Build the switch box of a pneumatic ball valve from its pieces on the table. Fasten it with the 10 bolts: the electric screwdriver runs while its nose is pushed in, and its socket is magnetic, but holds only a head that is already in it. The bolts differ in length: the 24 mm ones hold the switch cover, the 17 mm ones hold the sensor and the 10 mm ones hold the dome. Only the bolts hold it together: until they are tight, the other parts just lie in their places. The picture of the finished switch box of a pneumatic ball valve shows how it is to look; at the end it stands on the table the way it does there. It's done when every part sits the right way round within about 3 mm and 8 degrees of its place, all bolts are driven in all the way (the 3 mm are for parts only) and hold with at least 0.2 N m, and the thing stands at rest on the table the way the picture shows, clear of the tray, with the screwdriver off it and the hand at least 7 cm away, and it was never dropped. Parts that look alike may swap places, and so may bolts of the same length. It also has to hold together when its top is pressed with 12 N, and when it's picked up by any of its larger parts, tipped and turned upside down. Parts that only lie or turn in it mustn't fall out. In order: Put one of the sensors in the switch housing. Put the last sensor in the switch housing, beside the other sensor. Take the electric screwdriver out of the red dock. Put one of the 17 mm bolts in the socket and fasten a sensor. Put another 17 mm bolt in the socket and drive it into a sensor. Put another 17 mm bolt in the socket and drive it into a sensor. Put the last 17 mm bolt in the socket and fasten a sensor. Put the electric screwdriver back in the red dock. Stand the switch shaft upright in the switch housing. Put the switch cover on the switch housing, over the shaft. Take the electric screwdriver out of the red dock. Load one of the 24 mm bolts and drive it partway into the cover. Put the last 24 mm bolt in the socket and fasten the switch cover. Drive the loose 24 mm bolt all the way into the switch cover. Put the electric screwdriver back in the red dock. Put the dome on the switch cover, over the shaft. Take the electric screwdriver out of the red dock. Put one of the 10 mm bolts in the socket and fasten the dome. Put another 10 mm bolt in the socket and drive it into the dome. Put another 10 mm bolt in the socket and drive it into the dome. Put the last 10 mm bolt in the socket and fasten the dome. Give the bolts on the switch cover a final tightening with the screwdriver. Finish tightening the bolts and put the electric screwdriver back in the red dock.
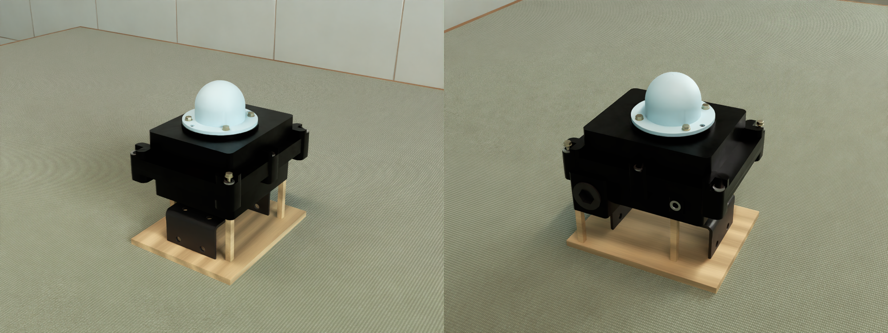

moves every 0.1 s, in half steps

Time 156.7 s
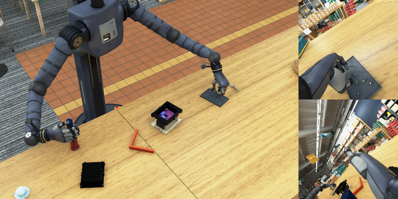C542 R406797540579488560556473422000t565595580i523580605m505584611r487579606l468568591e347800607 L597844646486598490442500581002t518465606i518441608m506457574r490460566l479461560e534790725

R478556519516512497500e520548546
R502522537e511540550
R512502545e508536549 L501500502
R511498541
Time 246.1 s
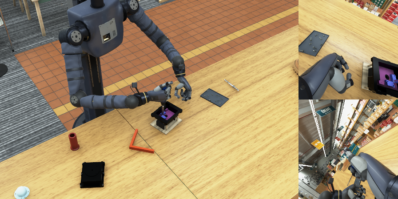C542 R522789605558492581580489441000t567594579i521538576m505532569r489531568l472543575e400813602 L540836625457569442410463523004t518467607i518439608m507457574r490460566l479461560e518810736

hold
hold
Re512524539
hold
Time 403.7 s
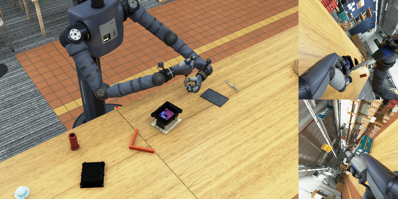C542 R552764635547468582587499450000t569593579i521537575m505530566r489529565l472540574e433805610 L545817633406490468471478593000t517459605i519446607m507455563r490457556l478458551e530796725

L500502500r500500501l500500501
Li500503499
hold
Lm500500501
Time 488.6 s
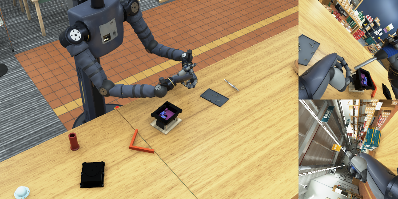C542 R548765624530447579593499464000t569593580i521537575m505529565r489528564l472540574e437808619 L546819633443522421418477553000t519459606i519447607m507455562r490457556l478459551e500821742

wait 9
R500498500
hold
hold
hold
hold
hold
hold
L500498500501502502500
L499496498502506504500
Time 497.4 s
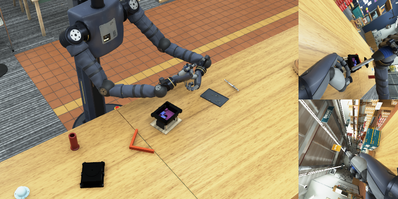C542 R548765624530447579593500464000t569593580i521537575m505529565r489528564l472540574e437809620 L545816634408505461462459583000t518460606i519447607m507455563r490457557l478459552e519808725

L500500500m500500501
hold
hold
hold
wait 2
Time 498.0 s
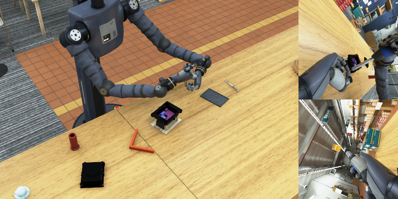C542 R548765624530447579593500464000t569593580i521537575m505529565r489528564l472540574e437808620 L545817633408505461462459583000t518460606i519447607m507455564r490457557l478459552e519807724

hold
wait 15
Lt500498499i500502499
Lt500499500i500501500
Lt500501500i500499500
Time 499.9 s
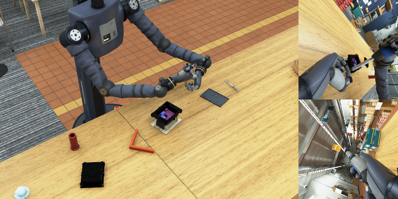C542 R548765624530447579593500464000t569593580i521537575m505529565r489528564l472540574e437808620 L545817633408505461462459583000t518460606i519447608m507455564r490457557l478459552e519807724

Lt500503500i500497500
Lt500504500i500496500
Lt500505500i499494500m500500501r500500501l500500501
Lt500504500m500501505r500500503l500500503
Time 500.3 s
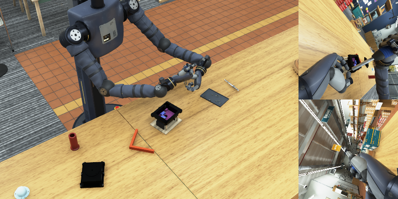C542 R548765624530447579593499464000t569593580i521537575m505529565r489528564l472540574e437808619 L545817634408505461462459583001t518464606i518441608m507455565r490457557l478459552e519807724

R501498502 Lm500501507r500502506l501502505
Lm500501507l500501503
Lm500500502r500500503
L504500503t499501500m499500502r500500502l500500502
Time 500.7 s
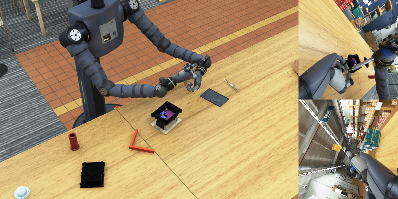C542 R548765624530447579593499464000t569593580i521537575m505529565r489528564l472540574e437808619 L546817634408505461462459583003t518466606i518439608m507456571r490459563l478460556e519807724

L518502509m499500502r500501503l501501504
R497494499498500501500 L531504514l501501503
R489482496496502502500 L535508514503500496500m500500502
R475472490492506502500e473500466 L530514508505500491500
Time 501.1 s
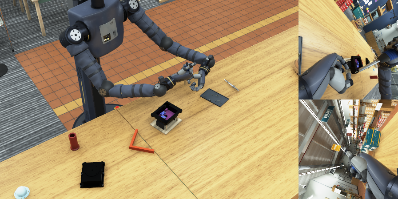C542 R547763624532449580593499463000t569593580i521537575m505529565r489528564l472540574e436808618 L552818636408507461462459583004t517467606i518439608m506457574r490460566l479461559e522804723

R453478476484510503500 L506520495508502481500
R437490465476514505500 L483522484514502473500
R431504462472516507500 L472522478517502470500
R432512464472516507500 L470518479516502468500
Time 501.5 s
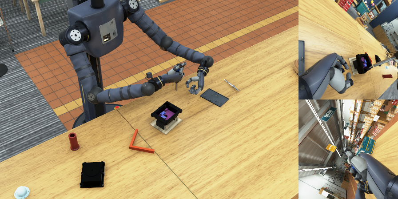C542 R534763616542465583588496453000t569593580i521537575m505529565r489528564l472540574e422809606 L549824633411529464455459579004t517467606i518439608m506457574r490460566l479461559e523804724

R437520465472516507500i501500494 L471516481515502466500
R441528468472516507500e418494457 L472514482518502467500
R442540470472516507500 L470512483516502468500
R450548473477514507500 L470510483516502468500
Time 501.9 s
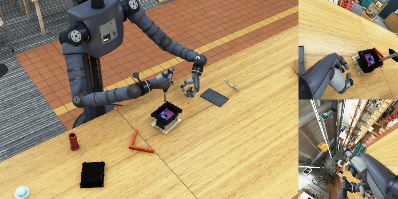C542 R522771609554484583582490444000t569593580i522536575m505529565r489528564l472540574e404809598 L543828629421554471446461575004t517467606i518439608m506457574r490460566l479461559e522805726

R468550484484510503500 L470512483515502471500
R487548495492504502500m500502494 L475512485512502474500
R501542502496500502500 L479512488508502481500
R504530500498500501500 L484508490507502488500
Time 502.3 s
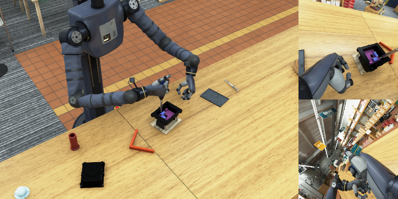C542 R520781608557489581581488442000t569593580i522536575m505529565r489528564l472540574e398812601 L539831626431569477441465573004t517467606i518439608m506457574r490460566l479461559e522806726

L491504495504500494500
R498502501 L497500499
R499498503
hold
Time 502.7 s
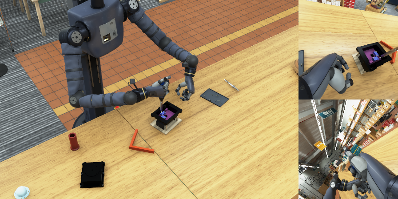C542 R520782608557489581580488442000t569593580i522536575m505529565r489528564l472540574e398813602 L538832626432570478440465572004t517467606i518439608m506457574r490460566l479461559e521806725

hold
hold
hold
hold
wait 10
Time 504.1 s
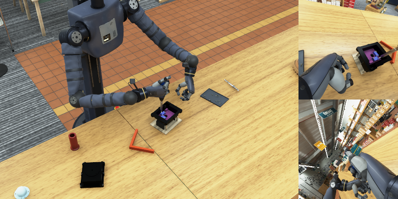C542 R520782608557489581580488442000t569593580i522536575m505529565r489528564l472540574e398813602 L538832626432570478440465572004t517467606i518439608m506457574r490460566l479461559e521806725

hold
hold
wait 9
R498502501
R497506499498500501500
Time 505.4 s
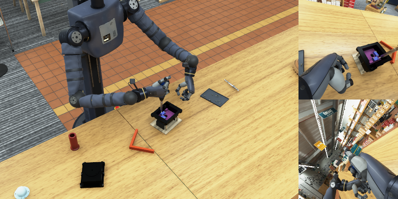C542 R520783608557489581580488442000t569593580i522536575m505529565r489528564l472540574e398813602 L538832626432570478440465572004t517467606i518439608m506457574r490460566l479461559e521806725

R497510499
R497508499
R498506501
hold
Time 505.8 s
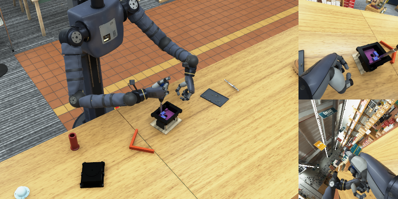C542 R519784608557490581580487442000t569593580i522536574m505529565r489528564l472540574e398814603 L538832626432570478440465572004t517467606i518439608m506457574r490460566l479461559e521806725

hold
hold
hold
hold
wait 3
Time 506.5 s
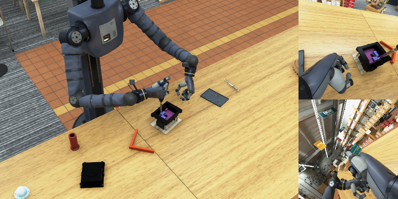C542 R519784608557490582581487442000t569593580i522536574m505529565r489528564l472540574e398814603 L538832626432570478440465572004t517467606i518439608m506457574r490460566l479461559e521806725

hold
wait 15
R502500499
R502498499
R500500500
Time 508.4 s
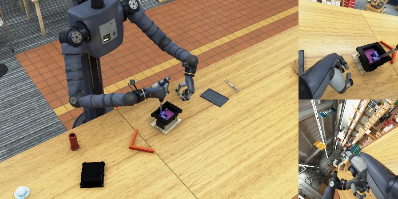C542 R519784608557490581581488442000t569593580i522536574m505529565r489528564l472540574e398814603 L538832626432570478440465572004t517467606i518439608m506457574r490460566l479461559e521806725

R501504502
hold
hold
hold
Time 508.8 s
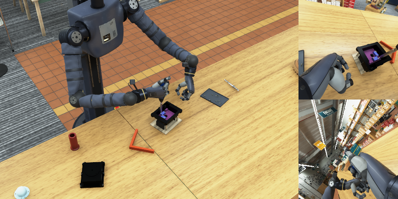C542 R519784608557490581581487442000t569593580i522536574m505529565r489528564l472540574e398814603 L538832626432570478440465572004t517467606i518439608m506457574r490460566l479461559e521806725

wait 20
R500502500
R500500500
R501496502
R501500502
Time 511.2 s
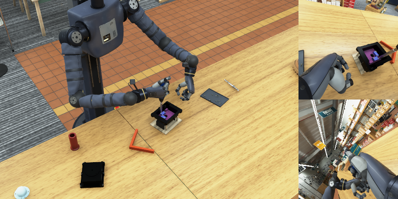C542 R520784608557490581581488442000t569593580i522536574m505529565r489528564l472540574e398814603 L538832626432570478440465572004t517467606i518439608m506457574r490460566l479461559e521806725

R501502502
hold
R498498501
hold
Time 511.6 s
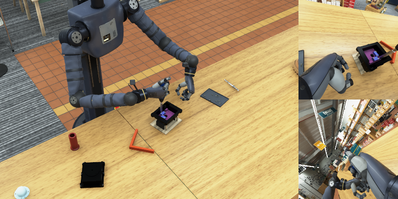C542 R520785608557490581581488442000t569593580i522536574m505529565r489528564l472540574e398814604 L538832626432570478440465572004t517467606i518439608m506457574r490460566l479461559e521806725

hold
hold
hold
hold
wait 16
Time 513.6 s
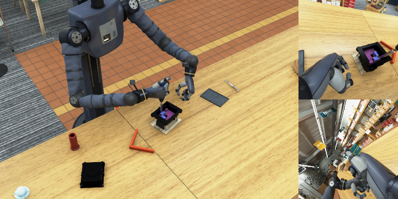C542 R520785608557490581580488442000t569593580i522536574m505529565r489528564l472540574e398814604 L538832626432570478440465572004t517467606i518439608m506457574r490460566l479461559e521806725

hold
R500500500
R499506498
R499510498
R499508498
